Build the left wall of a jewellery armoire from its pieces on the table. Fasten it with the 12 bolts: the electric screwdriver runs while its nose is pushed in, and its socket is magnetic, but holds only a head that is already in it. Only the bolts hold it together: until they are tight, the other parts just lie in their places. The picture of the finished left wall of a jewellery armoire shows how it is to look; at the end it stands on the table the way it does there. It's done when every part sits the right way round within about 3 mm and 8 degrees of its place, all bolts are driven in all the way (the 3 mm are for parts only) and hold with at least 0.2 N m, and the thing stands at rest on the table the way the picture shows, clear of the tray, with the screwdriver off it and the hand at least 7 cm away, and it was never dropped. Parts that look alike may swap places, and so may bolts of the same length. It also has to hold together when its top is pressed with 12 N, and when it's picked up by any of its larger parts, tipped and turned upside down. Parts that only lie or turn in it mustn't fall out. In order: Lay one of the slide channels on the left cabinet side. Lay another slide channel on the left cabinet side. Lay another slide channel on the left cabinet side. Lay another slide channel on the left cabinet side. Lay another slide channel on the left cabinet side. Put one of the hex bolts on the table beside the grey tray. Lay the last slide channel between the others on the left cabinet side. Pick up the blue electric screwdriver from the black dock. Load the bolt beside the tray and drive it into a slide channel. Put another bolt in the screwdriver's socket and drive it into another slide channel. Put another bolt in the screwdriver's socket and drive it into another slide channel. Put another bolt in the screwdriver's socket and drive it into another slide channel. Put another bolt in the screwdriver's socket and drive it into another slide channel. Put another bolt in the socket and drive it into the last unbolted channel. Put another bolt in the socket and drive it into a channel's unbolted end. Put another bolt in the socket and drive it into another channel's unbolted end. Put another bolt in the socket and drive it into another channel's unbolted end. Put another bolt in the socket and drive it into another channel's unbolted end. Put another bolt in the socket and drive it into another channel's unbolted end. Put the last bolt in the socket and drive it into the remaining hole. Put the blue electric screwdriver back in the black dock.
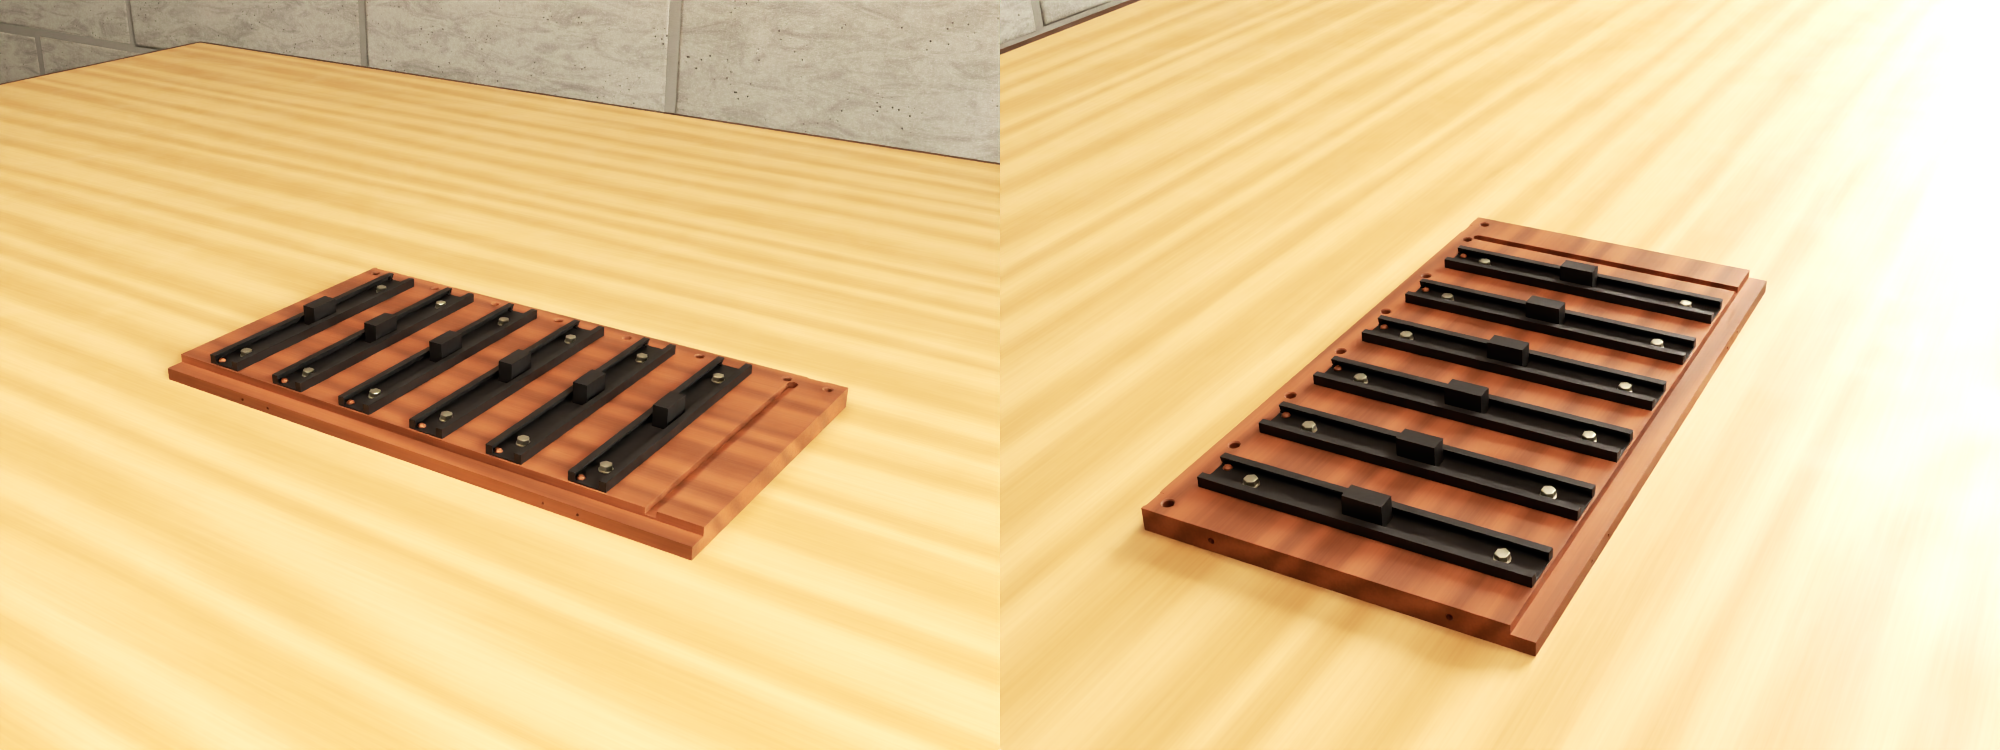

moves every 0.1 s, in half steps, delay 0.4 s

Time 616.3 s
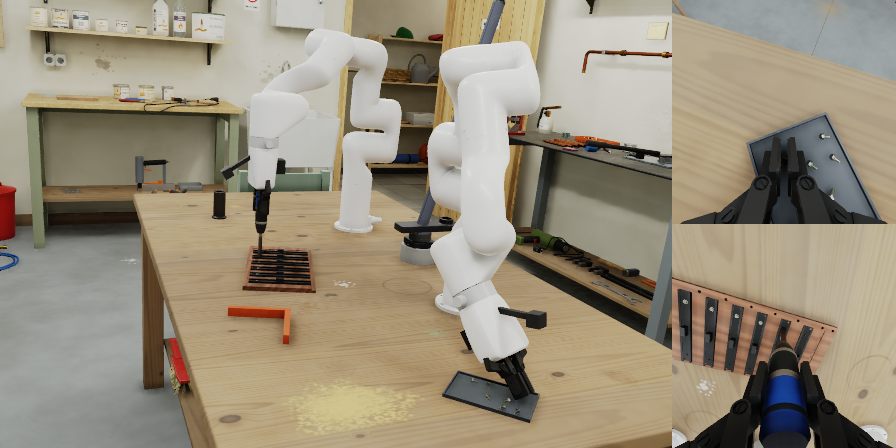C516 R460605648499600500464500593031e520504727 L591637491545574450426500433006e571506571

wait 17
R500514504 L499498502
R499506502503494499500 L497484501
R496498499502490501500 L490472505500502500500
R496494499500492500500 L470470517500506500500
R496492499 L447480534502510501500
R498484499 L425486543500514500500
R500478500 L416494550500518500500
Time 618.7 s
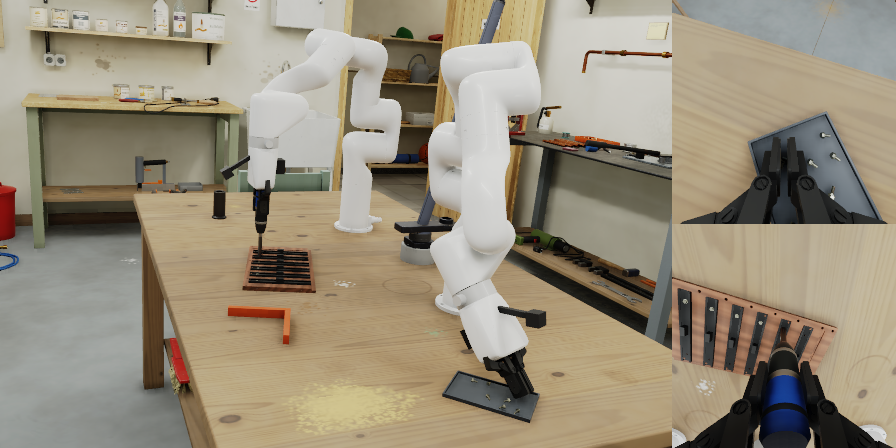C516 R460605648500600501462499593031e520504727 L590635492545574450426500433006e572505572

R500482500 L409500556500520500500
L412500553500520500500
L419504551500518500500
L432508539498514499500
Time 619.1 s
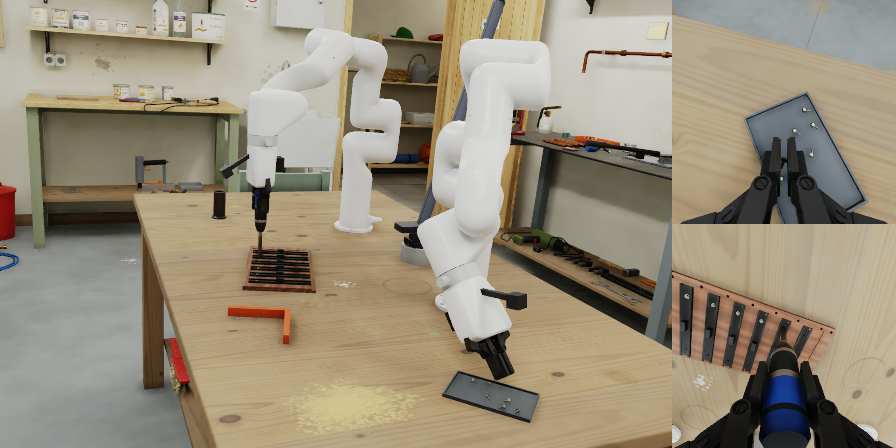C516 R460604648500600501459499591031e520504727 L580630497541575448422500438006e582502581

L454524526501510498500
L476532513500506500500
L492526505
L496518500
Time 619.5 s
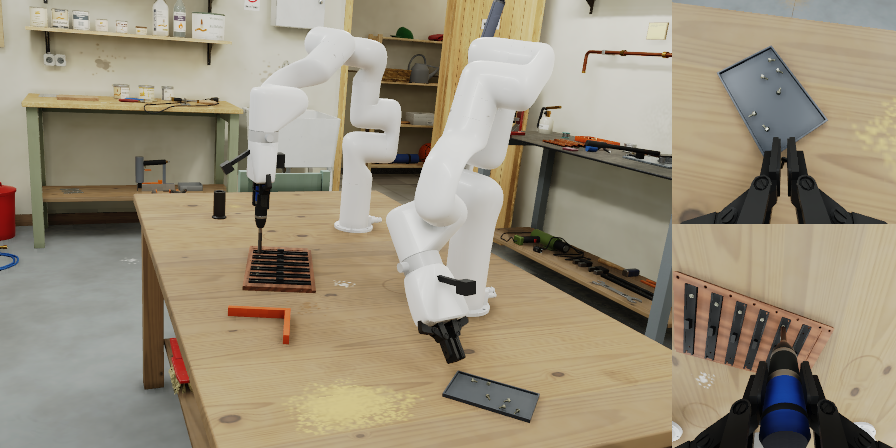C516 R460601648500600501459499591031e520504728 L562631509533575442413500450006e585501585

L499510497
L501506498
L501502498
hold
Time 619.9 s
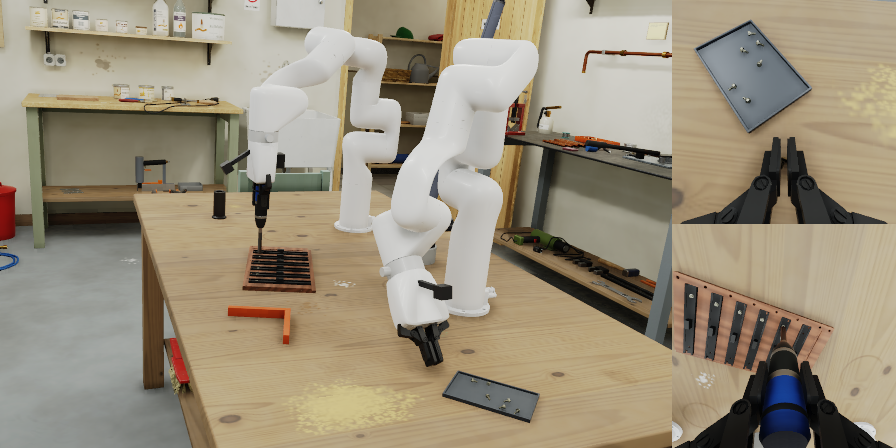C516 R460601648500600501459499591031e520504728 L555636513531574440411500455006e577502583

hold
hold
hold
hold
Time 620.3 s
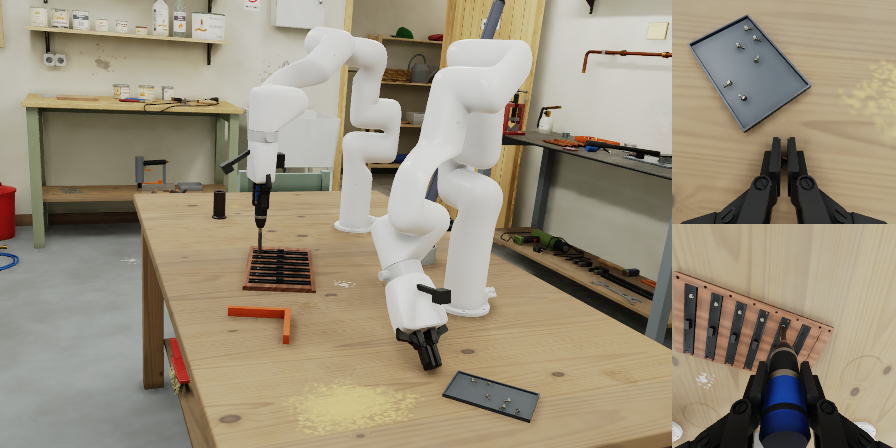C516 R460601648500600501459499591031e520504728 L555637512530574440411500455006e574503582

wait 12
L500502500500500500505
hold
hold
hold
hold
L502498501
L502494501503500499500
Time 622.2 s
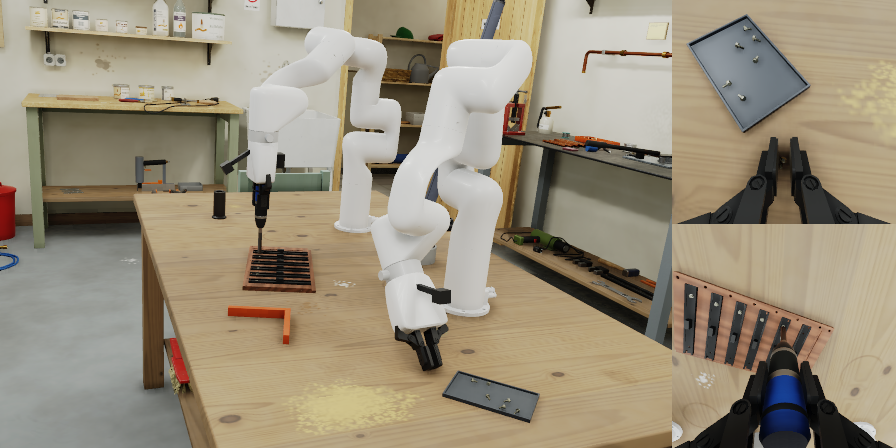C516 R460601648500600501459499591031e520504728 L555637512530574440411499455011e574503582

L499494504518504504500
L497498508533508510500
L497500509542510513500
L497500509544514514500
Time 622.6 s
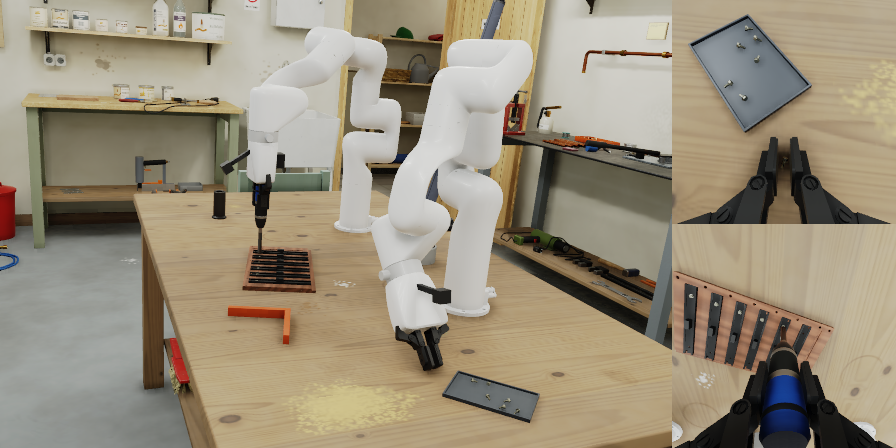C516 R460602648500600501459499591031e520504728 L555637513530574440411500455011e574503582

L496498505543514516500
L496500505541512517500
L496500505538512518500
L499500508536514518500
